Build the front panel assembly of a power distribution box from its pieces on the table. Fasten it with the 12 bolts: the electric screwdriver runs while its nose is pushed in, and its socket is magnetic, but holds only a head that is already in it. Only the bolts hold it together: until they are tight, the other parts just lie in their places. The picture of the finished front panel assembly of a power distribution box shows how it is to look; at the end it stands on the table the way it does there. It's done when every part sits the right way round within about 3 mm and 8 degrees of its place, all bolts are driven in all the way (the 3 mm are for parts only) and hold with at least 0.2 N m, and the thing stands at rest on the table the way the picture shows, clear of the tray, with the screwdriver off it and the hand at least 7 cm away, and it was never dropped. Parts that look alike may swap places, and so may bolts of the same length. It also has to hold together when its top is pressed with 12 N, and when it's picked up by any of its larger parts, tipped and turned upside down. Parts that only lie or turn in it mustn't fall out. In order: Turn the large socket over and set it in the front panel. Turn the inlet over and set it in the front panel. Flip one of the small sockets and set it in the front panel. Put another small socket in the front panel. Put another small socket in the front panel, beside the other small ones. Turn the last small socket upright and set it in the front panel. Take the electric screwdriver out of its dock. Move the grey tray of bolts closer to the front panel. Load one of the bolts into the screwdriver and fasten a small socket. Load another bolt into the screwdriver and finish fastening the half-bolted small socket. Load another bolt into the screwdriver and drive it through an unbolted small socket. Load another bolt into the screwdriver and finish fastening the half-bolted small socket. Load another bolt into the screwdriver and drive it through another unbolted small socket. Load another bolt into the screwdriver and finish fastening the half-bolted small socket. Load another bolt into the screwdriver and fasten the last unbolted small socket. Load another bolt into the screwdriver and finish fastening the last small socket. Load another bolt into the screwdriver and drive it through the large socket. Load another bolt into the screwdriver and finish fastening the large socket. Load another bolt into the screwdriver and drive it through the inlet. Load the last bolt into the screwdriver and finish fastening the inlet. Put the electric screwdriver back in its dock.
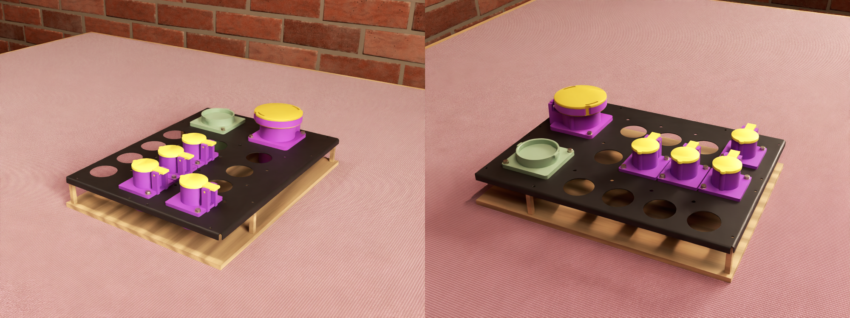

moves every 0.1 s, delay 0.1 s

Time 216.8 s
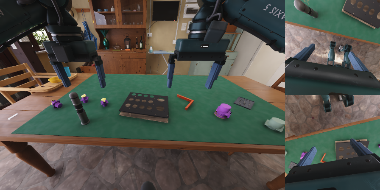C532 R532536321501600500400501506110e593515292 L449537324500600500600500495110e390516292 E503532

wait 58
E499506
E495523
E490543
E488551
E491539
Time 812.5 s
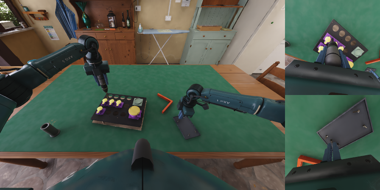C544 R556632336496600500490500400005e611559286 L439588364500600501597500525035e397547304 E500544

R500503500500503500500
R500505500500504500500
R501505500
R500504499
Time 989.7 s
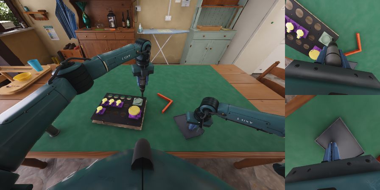C544 R568636320502600504403501523002e621562269 L497592368500600500597500525035e444543316 E500544

hold
hold
L499505500
hold
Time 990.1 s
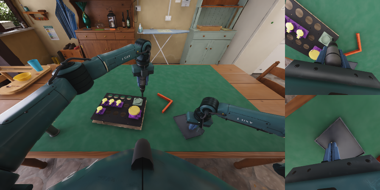C544 R568636320502600504403501523002e621562269 L497592368500600501597500525035e443544316 E500544

L500505500
L500506501
hold
hold
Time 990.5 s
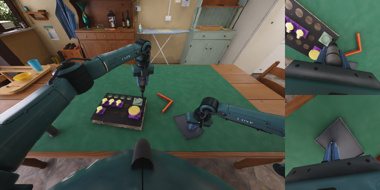C544 R568635320502600504403501523002e621561269 L497592368500600500597500525035e444544316 E500544

hold
hold
hold
hold
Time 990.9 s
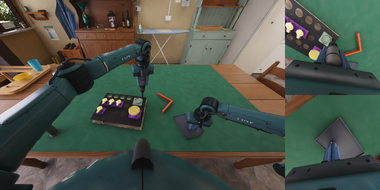C544 R568635320502600504403501523002e621561269 L497593368500600500597500525035e444544315 E500544

L500506500
hold
hold
hold
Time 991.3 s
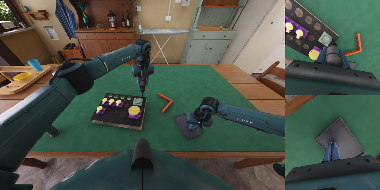C544 R568635320502600504403501523002e621561269 L497593368500600500597500525035e444544316 E500544

hold
hold
hold
L500506500
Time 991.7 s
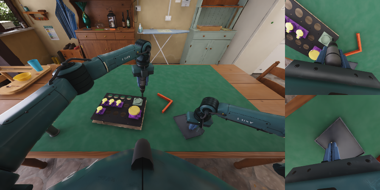C544 R568635320502600504403501523002e621561269 L497593368500600500597500525035e444544315 E500544

hold
hold
hold
L500505501
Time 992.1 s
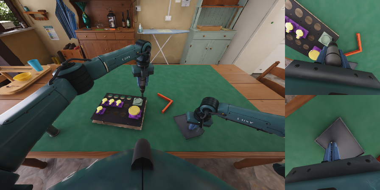C544 R568635320502600504403501523002e621561269 L497593368500600501597500525035e444544315 E500544

hold
hold
hold
hold
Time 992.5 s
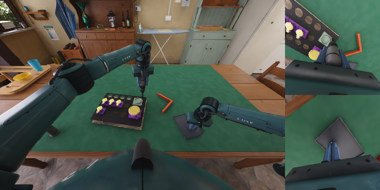C544 R568635320502600504403501523002e621561269 L497593368500600500597500526035e444544315 E500544

hold
hold
hold
hold
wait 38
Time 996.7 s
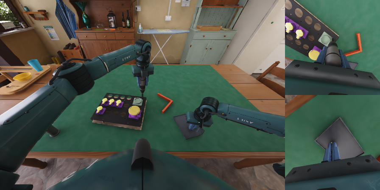C544 R568635320502600504403501523002e621561269 L497593368500600500597500525035e444544315 E500544

hold
hold
hold
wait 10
R500499500
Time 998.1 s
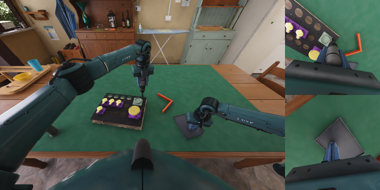C544 R568635320502600504403501523002e621561269 L497593368500600500597500525035e444544315 E500544

R500497500 L500503500
R499494500499501501500 L500499500
R496492500499504503500 L500496500
R492490500498507506500 L500490499
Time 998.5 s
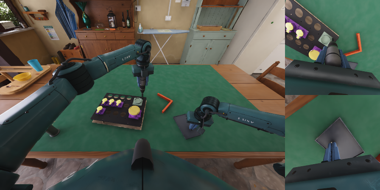C544 R567634320501600504403500525002e621561268 L497592368500600500597500525035e444543315 E500544

R488489499496511508500 L501481497
R485489498495514511500 L503474492501501498500
R482491497493518514500 L506476485501502497500
R481492498491520515500 L509481476501503495500
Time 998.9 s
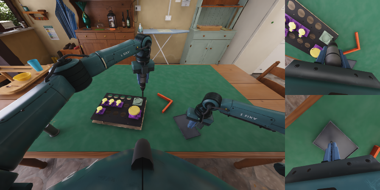C544 R563630319491600500408491538002e621560268 L497586366501600501597499524035e442541315 E500544

R479493498490521516500 L514484467502503493500
R478493498489521516500 L516489459502504491500
R479493498487521515500 L518493450502505490500
R478493498485520514500 L520496446503506489500
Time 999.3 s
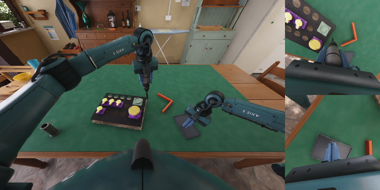C544 R553626319464593492431480569002e621562267 L503579351512599504597487519035e430542315 E500544

R478492498485519514500 L521497445503506489500
R478491498484518514500 L521498447503505489500
R480490498483517513500 L520499449503505490500
R482491499484515511500 L518500455503505491500
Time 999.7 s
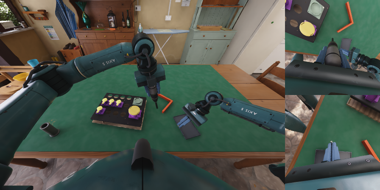C544 R544623318443581484456487589002e620564268 L512578328528596508595471510035e425547314 E500544

R485493498487512509500 L517502462503504492500e501514499
R488495499490509507500 L515504472502503493500
R492496499493506505500 L513505481502502495500
R495498499496503503500 L509506490501501498500
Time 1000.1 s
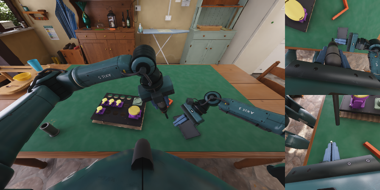C544 R538620317431570481472499596002e619566268 L518580314538592510592461503035e426551314 E500544

L506505496500501499500
L503503500
L501501501
hold
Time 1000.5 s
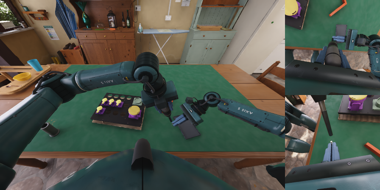C544 R537619317430568481474501597002e619566268 L520582312540591510592460502035e427553314 E500544

hold
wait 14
L502501499
L504505497501499500500
L506507497
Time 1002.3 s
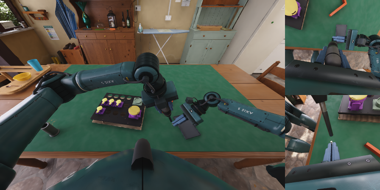C544 R537619317430568481474501597002e619566268 L521582312540591510592460502035e428553314 E500544

L505507498
L504506500
R500499500 L503504500
L502502500
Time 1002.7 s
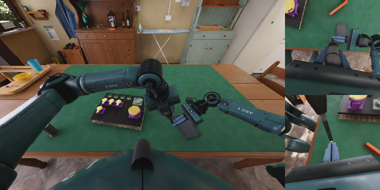C544 R537619317430568481474501597002e619566268 L523586312539591511592460503035e429554314 E500544

L501501500
L500501500
L499501500
hold
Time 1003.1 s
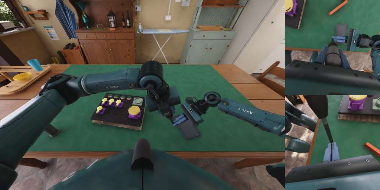C544 R538619317430569481474501597002e619566268 L523586312540591511592460503035e429555314 E500544

L499501499
L499501499
L498501499
L499500500500500501500
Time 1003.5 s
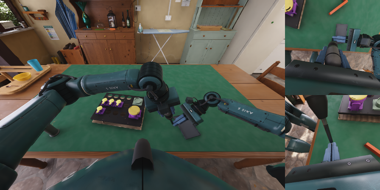C544 R537619317430568481474501597002e619566268 L523587311540591511591459503035e428555313 E500544

hold
L499500500498496499500
L497501500496489496500
L496501499494484494500
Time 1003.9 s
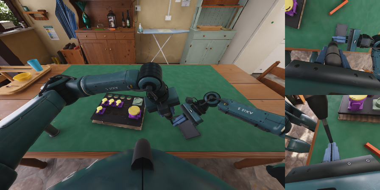C544 R537619317430568481474501597002e619566268 L523587311541590511590458507035e427557313 E500544

L496501499493483494500
L496501499493483494500
L496501499492483494500
L498501499492483495500
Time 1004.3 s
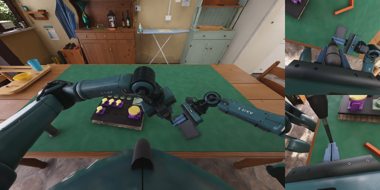C544 R537619317430568481474500597002e619566268 L521588311547587513581452533035e423561311 E500544

L499500500492483497500
L500500500491484498500
L500499500491484498500
L500499500491483498500
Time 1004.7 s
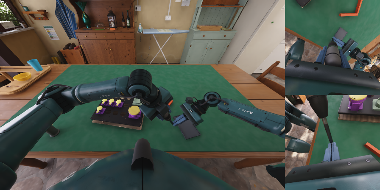C544 R537619317430568481474501597001e619566268 L521588311548587513568454557035e423564310 E500544

L500499500491483498500
L500500500491484498500
L500500500491484498500
L500500500491484498500
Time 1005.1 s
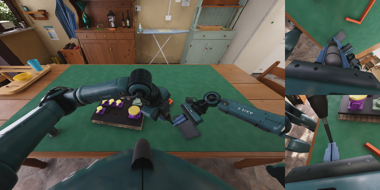C544 R537619317430568481474501597002e619566268 L521588311548587513550461577035e424566310 E500544

L500500500491484498500
L500500500493488498500
hold
L500500500499498500500
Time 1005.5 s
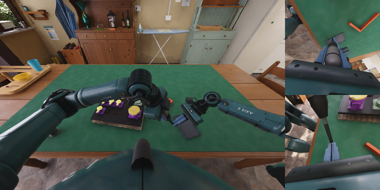C544 R537619317430569481474501597002e619566268 L521588311548586513532469590035e424568309 E500544

hold
hold
hold
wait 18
R500500500500500500514
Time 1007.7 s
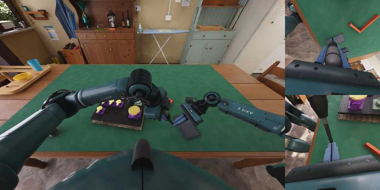C544 R537619317430569481474501597002e619566268 L521588311548586513531469590035e425568309 E500544

R500500500500500500507
hold
hold
hold
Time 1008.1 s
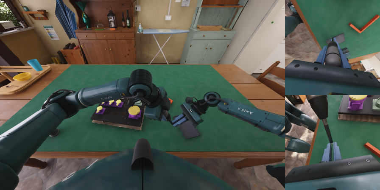C544 R537619317430569481474500597008e619566268 L522589311548587513531469590035e425568309 E500544

R502499500 L500498500
R504496501
R509491501501501497500 L499497500
R514486501502500493540 L497495500500501500500
R520480501503500489540 L495491501501502501500
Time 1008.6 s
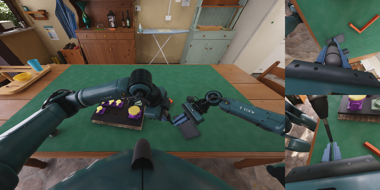C544 R540617318432571482475500597008e621563267 L521588311548587513531469590035e424568309 E500544

R526474501504500486540 L493487502501503502500
R533467500505500482540 L490481506502505504500
R538463499505500479533 L486477511503508506500
R539462499506500477500 L481473519504512508500
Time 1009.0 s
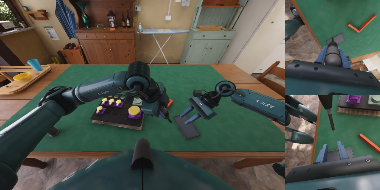C544 R552605318449585487475500597040e625554263 L518582313545589512538469587035e423561311 E500544

R539462499506499477500 L477474525504514510500
R538462499506500477500 L472477532504517512500
R537464499505500478500e502483500 L468482536504519513500
R531469500504500482500 L467489540503519513500
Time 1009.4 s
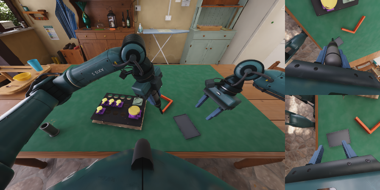C544 R568589317480598495475500597060e626546262 L507572325532594508561473574035e421550313 E500544

R525475501503500486500 L468494541503519512500e494479500
R518483501502500490500e499495502 L468501542502520512500e495478500
R511490500502499493500 L467507541501520512500
R505497499 L469516537500519512500
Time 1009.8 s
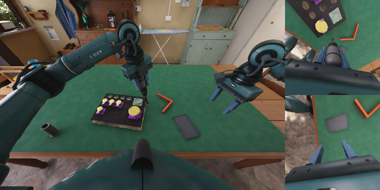C544 R578580318498600499475500597060e626545262 L494573342517599504583484553035e419544313 E500544

R502498500500500499500 L474519532501518510500e501490501
L479523525500515508500
L484522519500512507500
L491521511500508505500
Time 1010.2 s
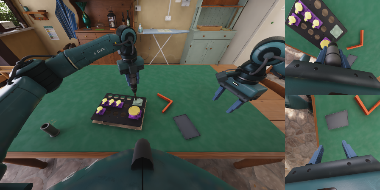C544 R579579317500600500475501597060e626545262 L483581354503600501595496532035e420542313 E500544

L495516506500505503500
L498511502
L499506501
L500502500
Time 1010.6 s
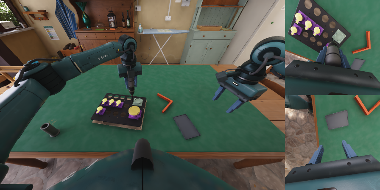C544 R579579317500600499475501597060e626545262 L481587357499600500597500525035e421544313 E500544

hold
hold
hold
hold
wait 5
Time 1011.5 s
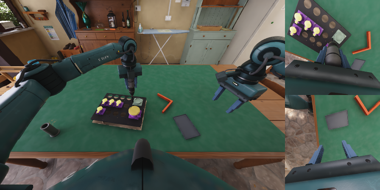C544 R579579317500600499475501597060e626545262 L481588357500600500597500525035e421544313 E500544

hold
hold
hold
hold
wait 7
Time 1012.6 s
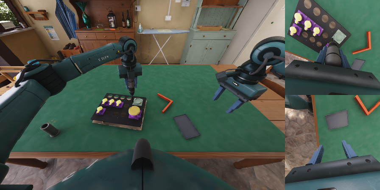C544 R579579317500600499475501597060e626545262 L481588357500600500597500525035e421544313 E500544

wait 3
L500500499
L501502499
L501503499
L500502500
L500501500
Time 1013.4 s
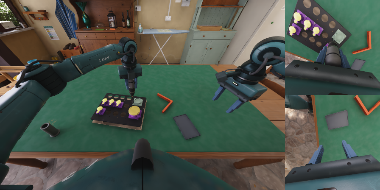C544 R579579317500600499475501597060e626545262 L481589356500600500597500525035e421545313 E500544

L500501500
hold
L500500500
L500501500
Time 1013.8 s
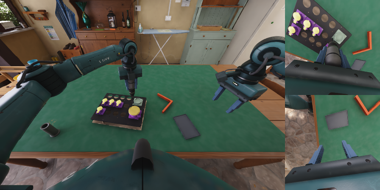C544 R579579317500600499475501597060e626545262 L481590357500600500597500525035e421545313 E500544

L500502499
L500502499
L500501500
L500501500
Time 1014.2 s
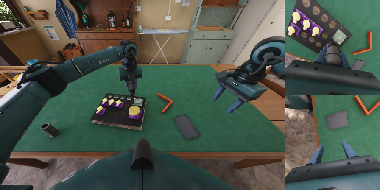C544 R579579317500600499475501597060e626545262 L481591356499600501597500525035e421546313 E500544

hold
L500501499
hold
L500501500
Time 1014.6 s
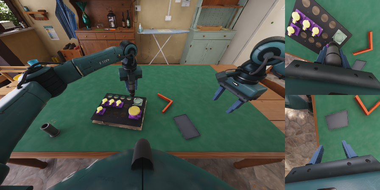C544 R579579317500600499475501597060e626545262 L481592356499600501597500525035e421546313 E500544

L500499500
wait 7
L500500500
L500502500
L500504500
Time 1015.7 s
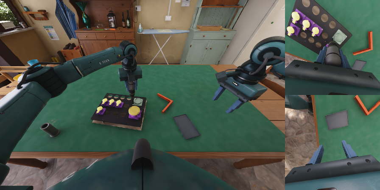C544 R579579317500600499475501597060e626545262 L481592357500600500597500525035e421546313 E500544

L500506500
L500506500
hold
L500505500
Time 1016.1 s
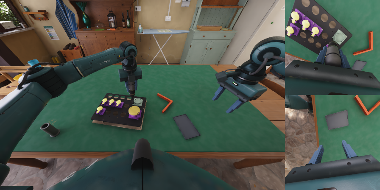C544 R579579317500600500475500597060e626545262 L481592357499600501597500525035e421546313 E500544

hold
hold
hold
L499505500
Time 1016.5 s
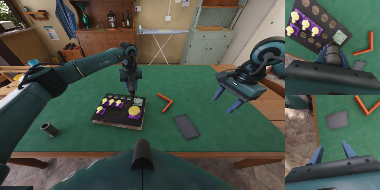C544 R579579317500600499475500597060e626545262 L481593357499600500597500525035e421546313 E500544

hold
L500505500
L500505500
hold
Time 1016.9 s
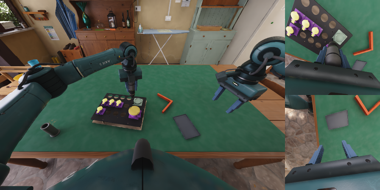C544 R579579317500600500475500597060e626545262 L481593357499600501597500525035e421547313 E500544

hold
hold
hold
hold
